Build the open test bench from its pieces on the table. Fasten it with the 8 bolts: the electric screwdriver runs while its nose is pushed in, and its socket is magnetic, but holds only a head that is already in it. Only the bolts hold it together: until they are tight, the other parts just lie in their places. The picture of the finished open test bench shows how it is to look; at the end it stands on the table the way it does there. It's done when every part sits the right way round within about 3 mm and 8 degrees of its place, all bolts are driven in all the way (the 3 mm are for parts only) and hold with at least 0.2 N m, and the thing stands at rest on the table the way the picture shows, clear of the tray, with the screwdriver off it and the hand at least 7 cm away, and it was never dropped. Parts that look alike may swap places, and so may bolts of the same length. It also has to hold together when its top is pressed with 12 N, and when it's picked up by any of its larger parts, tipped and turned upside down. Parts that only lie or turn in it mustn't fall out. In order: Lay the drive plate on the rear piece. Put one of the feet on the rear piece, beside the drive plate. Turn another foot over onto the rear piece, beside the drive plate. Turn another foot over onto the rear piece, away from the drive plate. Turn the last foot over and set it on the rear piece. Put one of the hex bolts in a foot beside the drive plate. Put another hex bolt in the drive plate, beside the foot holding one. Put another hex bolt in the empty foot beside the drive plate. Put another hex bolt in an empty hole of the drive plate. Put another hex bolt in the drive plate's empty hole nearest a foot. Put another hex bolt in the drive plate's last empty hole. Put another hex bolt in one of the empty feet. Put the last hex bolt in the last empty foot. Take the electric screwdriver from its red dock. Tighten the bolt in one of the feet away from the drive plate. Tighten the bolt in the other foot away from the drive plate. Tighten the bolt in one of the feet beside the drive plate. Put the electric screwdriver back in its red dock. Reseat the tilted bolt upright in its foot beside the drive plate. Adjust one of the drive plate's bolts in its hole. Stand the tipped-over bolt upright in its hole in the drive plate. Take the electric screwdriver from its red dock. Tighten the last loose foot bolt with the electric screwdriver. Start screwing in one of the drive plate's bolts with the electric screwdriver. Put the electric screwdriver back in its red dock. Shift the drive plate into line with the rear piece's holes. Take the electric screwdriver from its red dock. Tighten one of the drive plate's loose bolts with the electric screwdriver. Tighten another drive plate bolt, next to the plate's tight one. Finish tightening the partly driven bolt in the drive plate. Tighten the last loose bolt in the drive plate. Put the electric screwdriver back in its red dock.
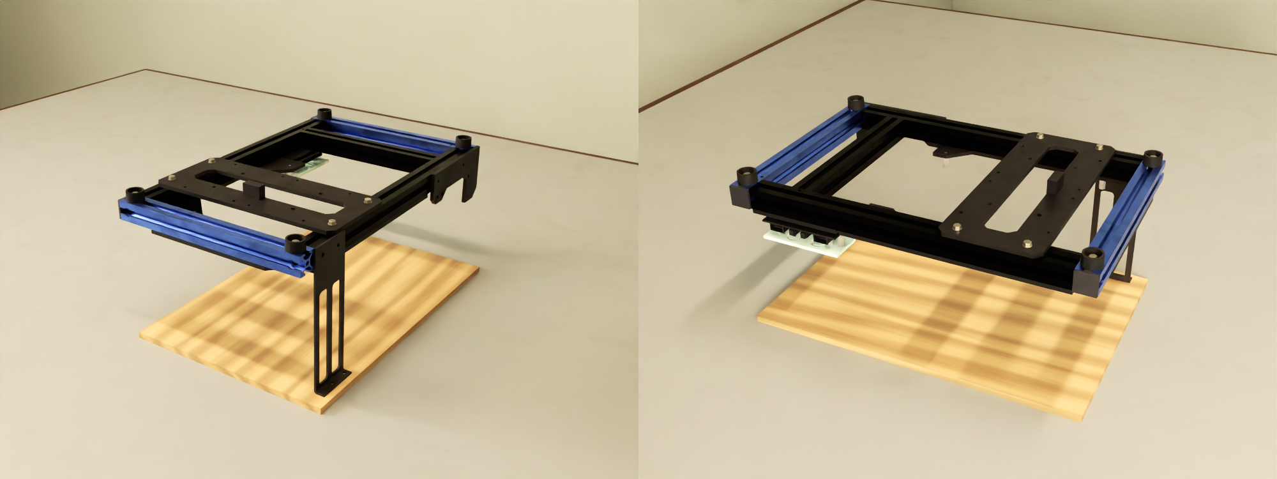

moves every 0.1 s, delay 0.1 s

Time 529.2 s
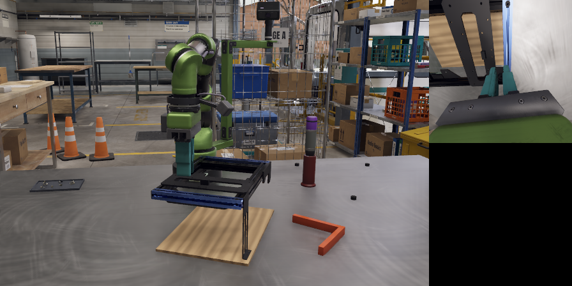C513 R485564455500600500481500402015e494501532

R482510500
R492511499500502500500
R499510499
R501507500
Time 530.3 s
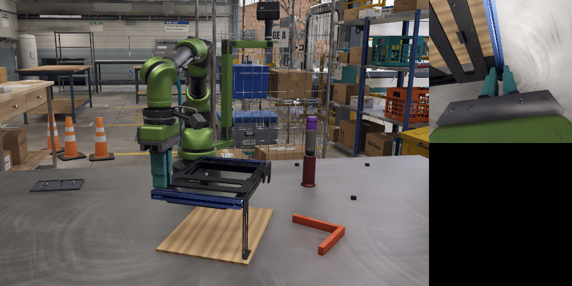C513 R476570455501600499472500404015e491502530

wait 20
R501502499
R501503499
R500504499
R500504500
R500503500500501500500
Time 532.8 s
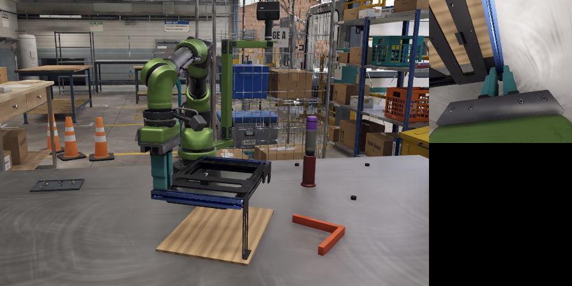C513 R476571454501600499472500404015e491503530

R500501500
hold
hold
hold
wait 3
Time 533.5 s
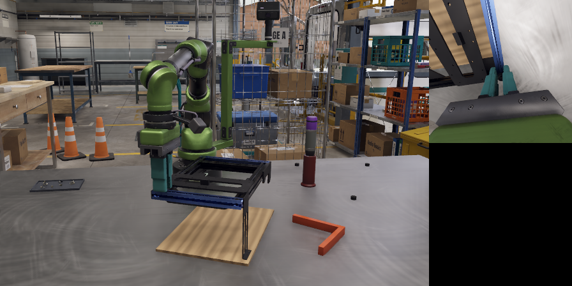C513 R476572454501600499471500404015e491503530

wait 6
R500502500
R500503499
hold
hold
hold
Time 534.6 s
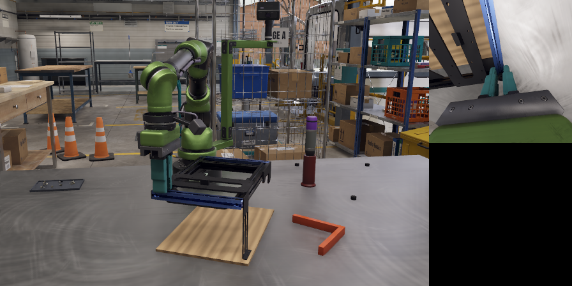C513 R476572454500600500471500404015e491503529

R500502499
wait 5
R500502500500500500514
R500502500500500500513
hold
hold
hold
hold
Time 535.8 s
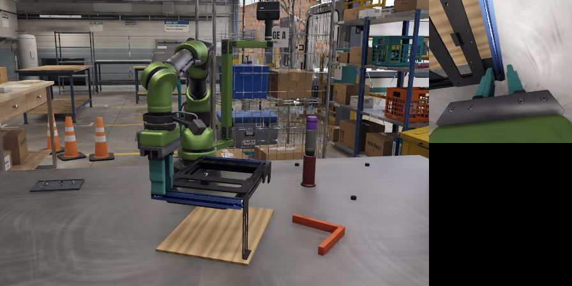C513 R476572454500600500471500404029e491503529

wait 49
R501501500
R501497500
R502490500500499500500
R509484504500497500500
R520481509500493501512
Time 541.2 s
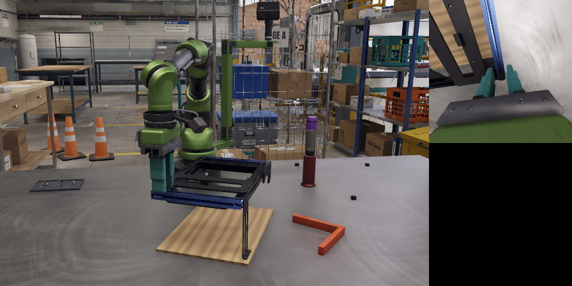C513 R476571454500600500472500404028e491503530

R531485514501489501500e510484517
R540490518501486501500
R545495521500484501500
R548497522500484501500
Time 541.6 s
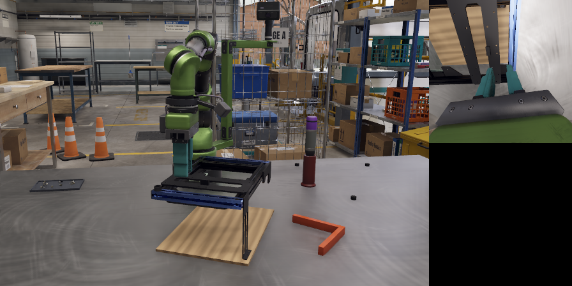C513 R489564460499600500487500401028e496496537

R547498523501484502500
R546499523501484502500
R544500524500484501500
R543502525500484501500
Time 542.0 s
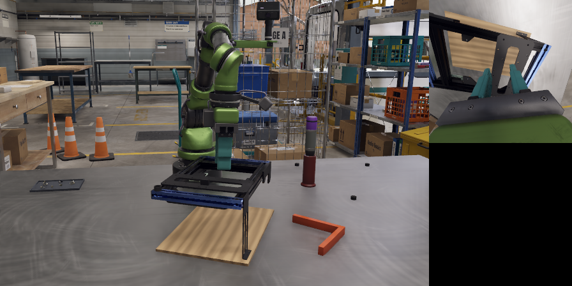C513 R510563470496600500512500401040e503490546

R542504525500485501500
R540505525500485501500
R540507526500484501500
R541508526500484500500
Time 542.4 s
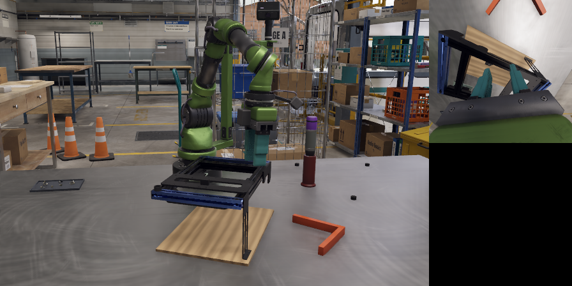C513 R529565481495600498536500407040e507487553

R543507526500484500500
R544507527500484501500
R542509529500484501500
R540512529500484500500
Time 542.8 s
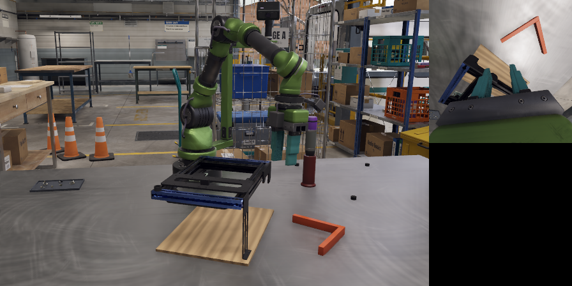C513 R547568493494600496558500419040e512486558

R540513528500484500500
R541514528500484500500
R541515528500485500500e514507500
R540515527500485500500
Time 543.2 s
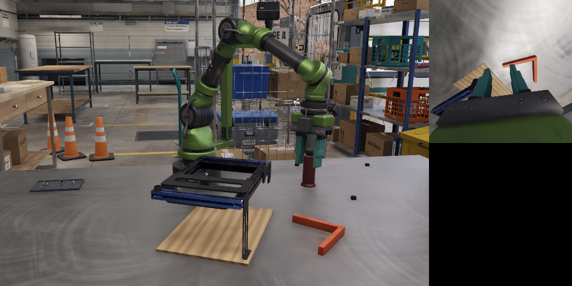C513 R565574507495600495576501436040e518487561

R539514527499484500500
R538514528499484500500
R537516528500484500500
R537519530500484499500
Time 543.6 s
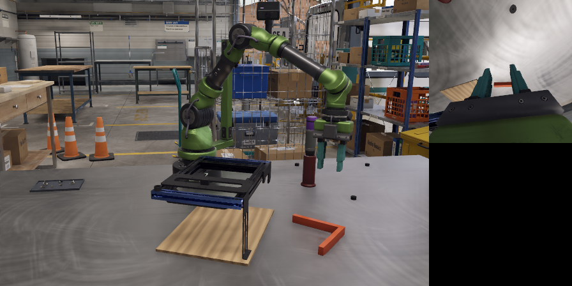C513 R583580519495600493590501456040e526491561

R536522530500485499500
R536524529500485499500
R530523524499487499500
R522521519500490500500
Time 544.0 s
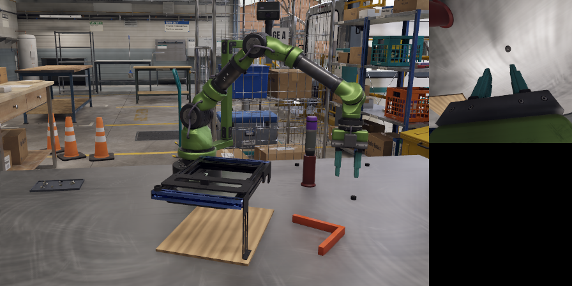C513 R599590532498600492598500478040e536498563

R514519511500494500500
R507517504500497499500
R503513501
R501508500
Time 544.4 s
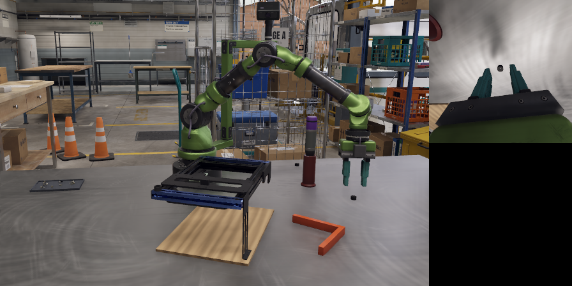C513 R606599538499600491599500489040e542504564

R500504500
hold
hold
hold
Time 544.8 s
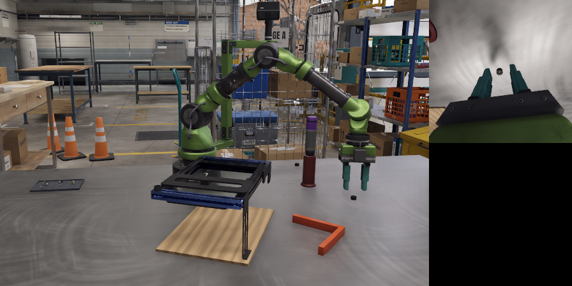C513 R606601538499600492599500489040e542505563

R500500500
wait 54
R500501500500500500488
R499503499
R498505499
R498507499
R499508499
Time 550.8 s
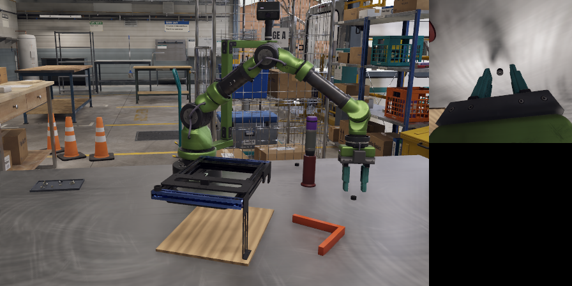C513 R606602538499600492599500489036e543505563

R500508499
R501507499
R500506499
hold
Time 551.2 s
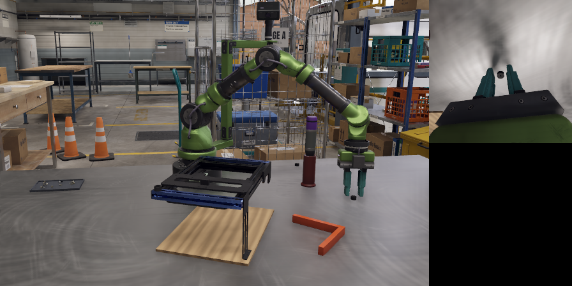C513 R606606537499600492599500489028e544506562

R499502500
R499502500
R500501500500500500472
R500500500
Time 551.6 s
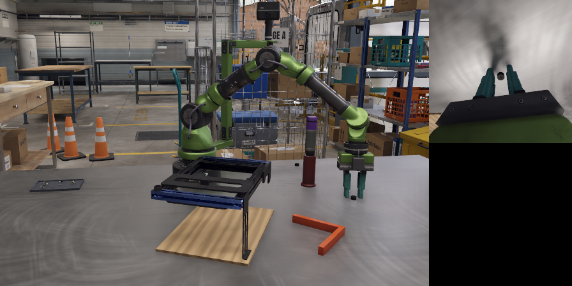C513 R605607537500600492599500489028e544507562

hold
hold
hold
hold
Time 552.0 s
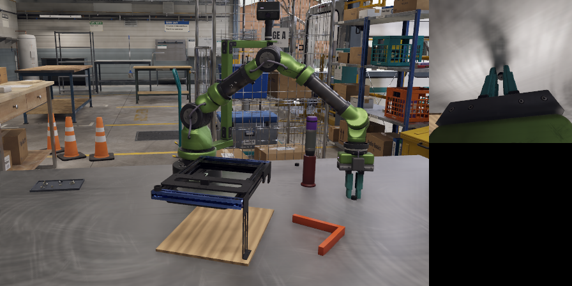C513 R605607537500600492599500489016e544507562

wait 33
R500494500
R501487500
R499477501503501501500
R495469503506503501500
R492465506511505500500
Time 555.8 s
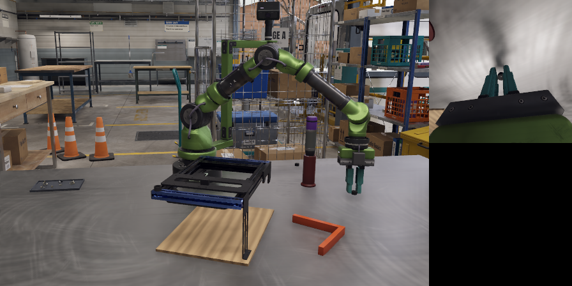C513 R605601537499600493599500488016e542505562

R490465509515507500500
R490468510517508500500e483491487
R491471511517508499500
R493476510516508498500
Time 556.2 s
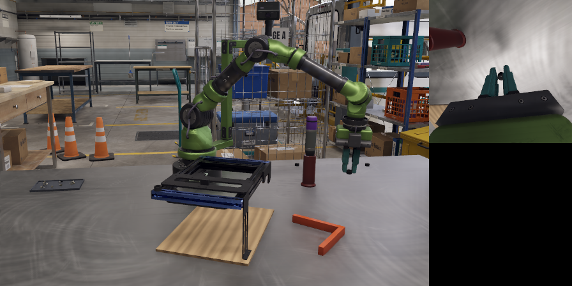C513 R601586541499599514598504479016e535499559

R495480509516508497500
R498484507516508496500
R500487506516508496500
R502490504515508495500
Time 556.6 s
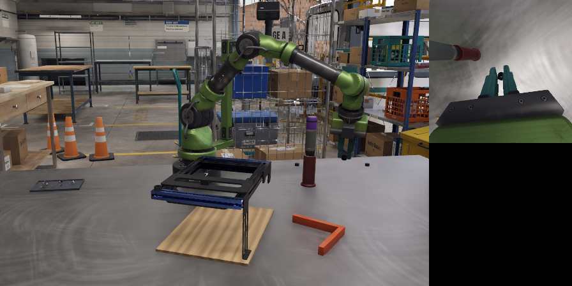C513 R599577545507593537595506468016e529497555

R504493503515509494500
R505497500514509493500
R506500498513510492500
R507505496513510491500
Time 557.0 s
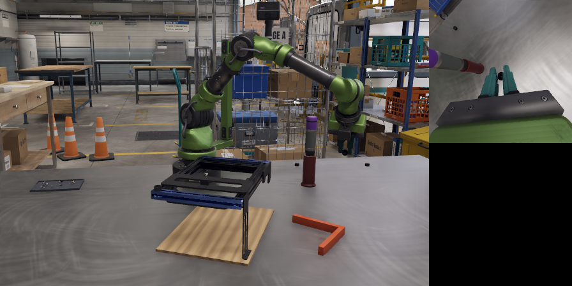C513 R600573546521581555590506457016e525498549

R508509494512510491500
R508512491512510491500
R508514488511511491500
R508517486510512490500
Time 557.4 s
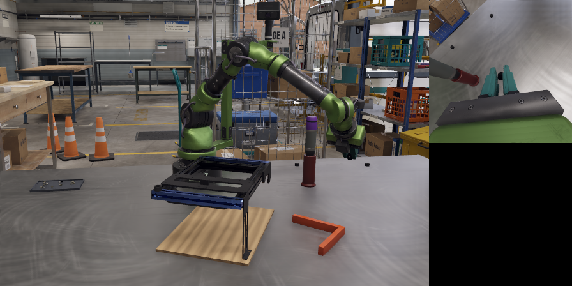C513 R604577543540565565583504445016e522502541

R508521485509512490500
R507525482509512489500
R506529480508512489500e489532472
R504530481507510491500
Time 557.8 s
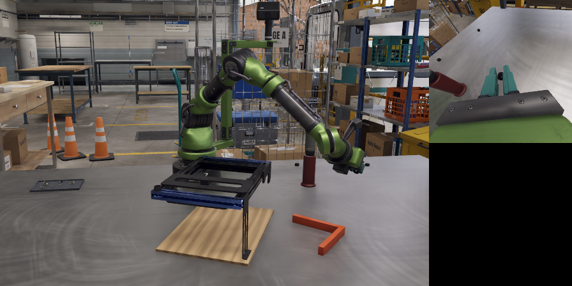C513 R607586537560547564572502431016e520512531

R503528485505508494500
R502523491503506496500
R501516495
R501511498500501499500
